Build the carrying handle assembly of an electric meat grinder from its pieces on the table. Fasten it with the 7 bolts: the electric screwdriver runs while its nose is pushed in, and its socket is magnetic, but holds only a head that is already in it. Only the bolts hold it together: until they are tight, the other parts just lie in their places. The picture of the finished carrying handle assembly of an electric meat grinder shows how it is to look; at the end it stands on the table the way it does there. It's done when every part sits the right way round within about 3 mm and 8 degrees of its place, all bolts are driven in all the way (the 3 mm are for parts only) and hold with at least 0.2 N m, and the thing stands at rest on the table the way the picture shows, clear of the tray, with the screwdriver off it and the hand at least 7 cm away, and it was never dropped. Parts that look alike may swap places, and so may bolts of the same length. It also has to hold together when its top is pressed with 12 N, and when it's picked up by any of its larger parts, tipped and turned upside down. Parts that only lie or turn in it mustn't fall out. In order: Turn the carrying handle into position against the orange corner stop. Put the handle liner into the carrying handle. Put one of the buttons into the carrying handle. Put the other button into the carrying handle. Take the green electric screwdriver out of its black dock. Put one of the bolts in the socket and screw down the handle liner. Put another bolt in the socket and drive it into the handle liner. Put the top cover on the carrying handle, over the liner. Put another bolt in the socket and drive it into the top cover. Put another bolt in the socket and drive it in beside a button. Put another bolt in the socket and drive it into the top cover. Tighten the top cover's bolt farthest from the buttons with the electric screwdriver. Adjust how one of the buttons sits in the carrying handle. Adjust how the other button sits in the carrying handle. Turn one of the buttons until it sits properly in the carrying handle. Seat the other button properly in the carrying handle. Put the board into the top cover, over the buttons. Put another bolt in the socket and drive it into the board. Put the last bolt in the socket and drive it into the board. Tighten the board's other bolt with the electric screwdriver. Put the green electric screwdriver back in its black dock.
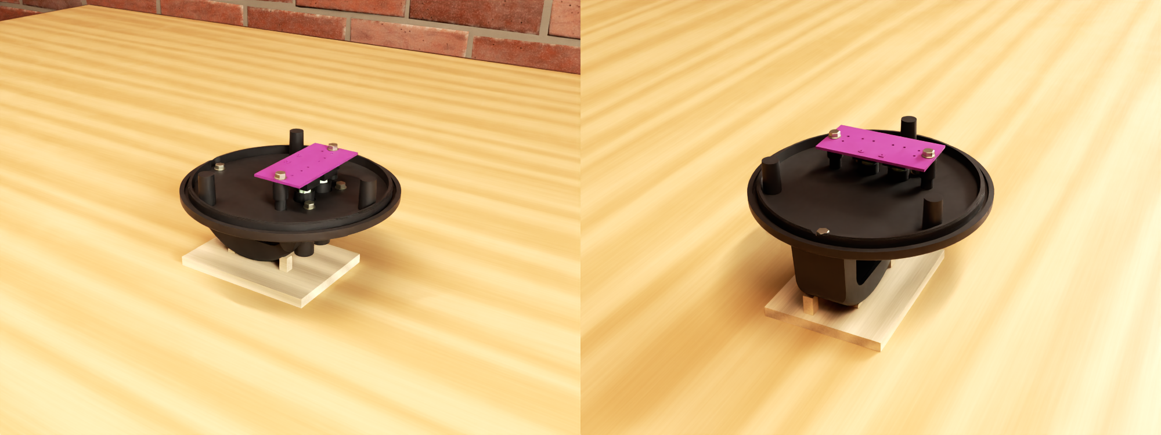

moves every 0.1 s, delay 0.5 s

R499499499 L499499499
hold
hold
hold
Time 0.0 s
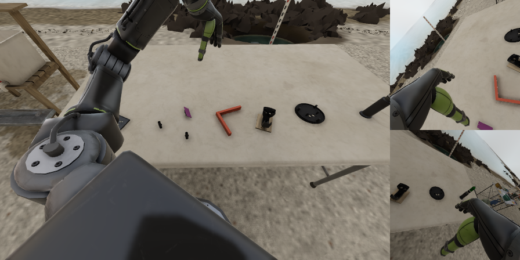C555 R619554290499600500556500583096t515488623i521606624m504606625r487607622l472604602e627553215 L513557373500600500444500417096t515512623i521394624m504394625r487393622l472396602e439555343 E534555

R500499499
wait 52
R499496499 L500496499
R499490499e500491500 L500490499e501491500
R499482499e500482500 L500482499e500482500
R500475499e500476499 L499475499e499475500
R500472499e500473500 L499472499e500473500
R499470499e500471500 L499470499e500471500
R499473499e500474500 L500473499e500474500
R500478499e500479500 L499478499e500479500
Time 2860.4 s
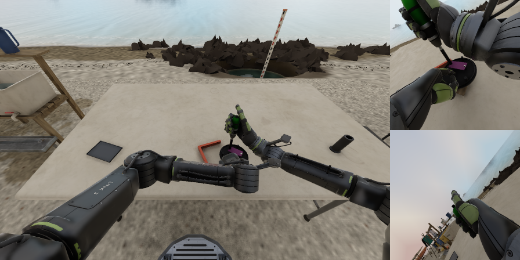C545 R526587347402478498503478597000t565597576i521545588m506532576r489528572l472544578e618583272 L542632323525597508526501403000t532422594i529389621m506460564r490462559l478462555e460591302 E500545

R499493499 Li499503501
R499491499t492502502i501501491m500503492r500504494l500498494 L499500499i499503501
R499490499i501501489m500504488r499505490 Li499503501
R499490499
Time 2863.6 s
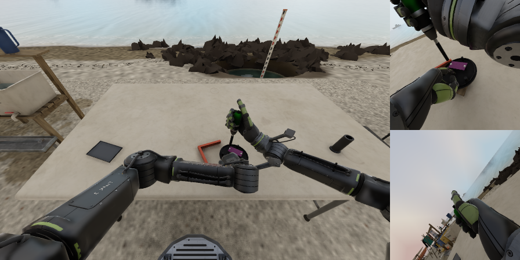C545 R526581347403478498503478598000t563598576i522544587m506532576r489528571l472544577e619581271 L542632323525597508526501403000t532422594i529391621m506460564r490462559l478462555e460591302 E500545

hold
hold
hold
hold
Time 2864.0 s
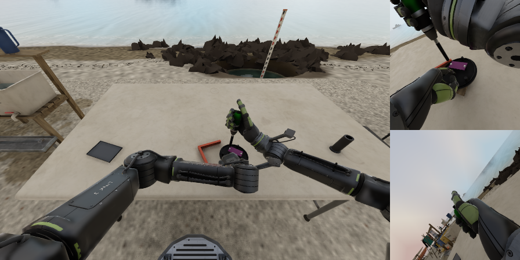C545 R526581347403478498503478598000t562598576i522544586m506531575r489527570l472544577e619581271 L542632323525597508526501404000t532422594i529390621m506460564r490462559l478462555e460591302 E500545

hold
hold
hold
hold
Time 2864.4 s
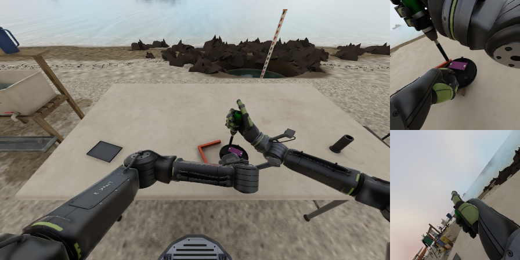C545 R526581347403478498503478598000t562597576i522544588m506532576r489528571l472544577e619581271 L542632323525597508526501404000t532422594i529391622m506460564r490462559l478462555e460591302 E500545

hold
hold
Ri500500493
hold
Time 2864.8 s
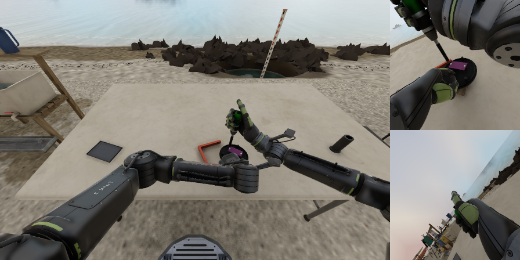C545 R526581347403478498503478598000t563597576i522544588m506531576r489528571l472544577e619581271 L542632323525597508526501404000t532422594i529391622m506460564r490462559l478462555e460591302 E500545

Li499502501
hold
hold
hold
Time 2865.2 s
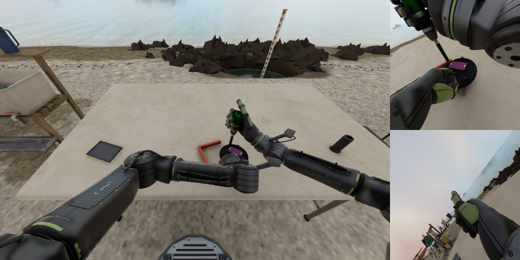C545 R526581347403478498503478598000t563597576i522544587m506531575r489528571l472544577e619581271 L542632323525597508526501404000t532422594i529391622m506460564r490462559l478462555e460591302 E500545

hold
Li499502500
hold
hold
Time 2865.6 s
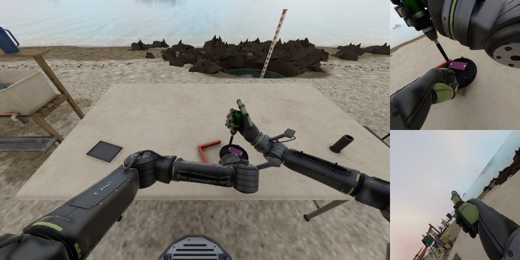C545 R526581347403478498503478598000t563597576i521544587m506532576r489528571l472544577e619581271 L542632323525597508526501403000t532422594i529390622m506460564r490462559l478462555e460591302 E500545

Li500501500
Li500502501
hold
hold
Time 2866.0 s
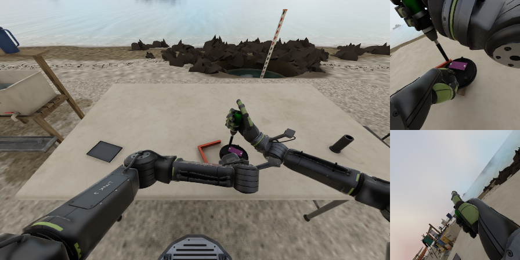C545 R526581347403478498503478598000t562597576i521544587m506531575r489528571l472544577e619581271 L542632323525597508526501403000t532422594i528391621m506460564r490462559l478462555e460591302 E500545

Li499501501
hold
hold
Rr500505491
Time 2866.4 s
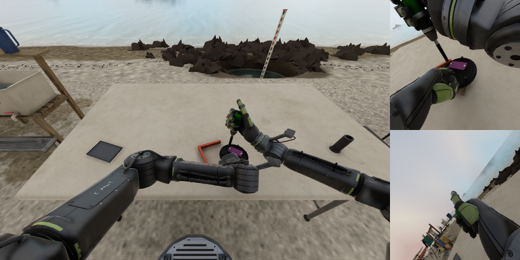C545 R526581347403478498503478598000t563596577i521544587m506531575r489528571l472544577e619581271 L542632323525597508526501403000t532422594i529390621m506460564r490462559l478462555e460592302 E500545

hold
Li500501500
hold
hold
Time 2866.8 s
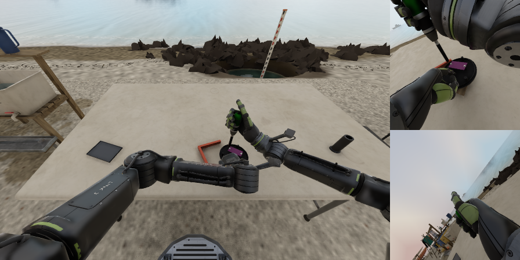C545 R526581347403478498503478598000t561596578i521545587m506532575r489528571l471544577e619581271 L542632323525597508526501403000t532422594i529390622m506460564r490462559l478462555e460592302 E500545

Rr499505492
Rt495502500
hold
Li499501500
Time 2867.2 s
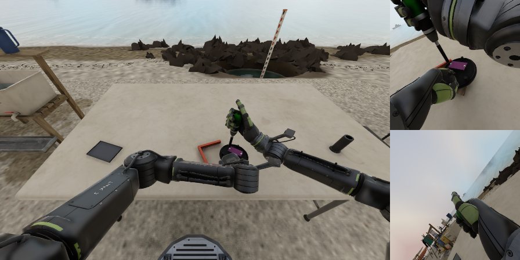C545 R526581347403478498503478598000t560597578i521545585m506532573r489528569l472544577e619581271 L542632323525597508526501403000t532422594i529390621m506460564r490462559l478462555e460592302 E500545

hold
hold
hold
hold
